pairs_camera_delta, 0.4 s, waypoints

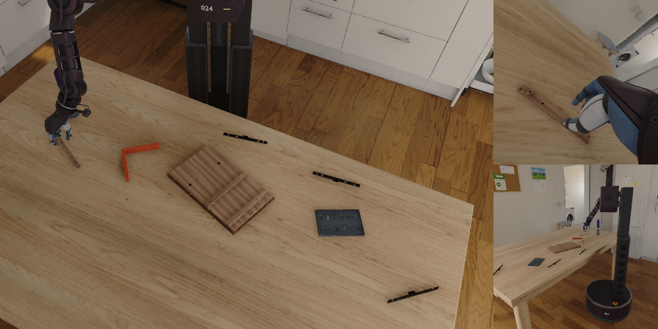R -629 -82 1487, -6 62 79, -76 48 -43, 15, tips 13 20 105, 13 59 105, 5 37 62, -8 34 55, -18 33 50. Base. Camera 1208, 6 -62 -79

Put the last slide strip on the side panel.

position x=-1 y=+29 z=+31 rotation rx=+0.0 ry=+0.8 rz=+0.8 grip=+1 thumb thumb_x=+0 thumb_y=+0 thumb_z=+0 index index_x=+0 index_y=+0 index_z=+0 middle middle_x=+0 middle_y=+0 middle_z=+0 ring ring_x=+0 ring_y=+0 ring_z=-1 little little_x=+0 little_y=+0 little_z=+0 | base forward=+0 left=+0 turn_left=+0.0
